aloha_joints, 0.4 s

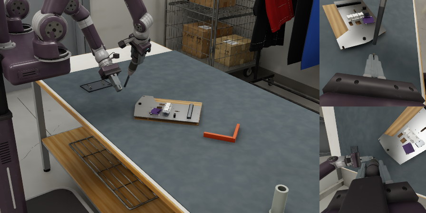R joints 8 25 31 99 65 35 -73, 467 -128 263, 20 49 -85, 18 -87 -46, 36. L joints -5 47 78 32 79 46 32, 442 -5 74, 8 -72 -69, -99 -11 0, 2. Torso joints 814. Base. Camera -435 -1485 845, 54 71 -45, 80 -60 2
[-0.089, 0.825, 1.361, 0.555, 1.381, 0.805, 0.552, 0.02, 0.135, 0.428, 0.544, 1.727, 1.134, 0.608, -1.272, 0.38, 0.814, 0.000, 0.000, 0.000]

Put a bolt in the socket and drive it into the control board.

[-0.085, 0.889, 1.345, 0.517, 1.411, 0.830, 0.532, 0.00, 0.108, 0.427, 0.565, 1.724, 1.175, 0.594, -1.291, 0.28, 0.814, 0.000, 0.000, 0.000]
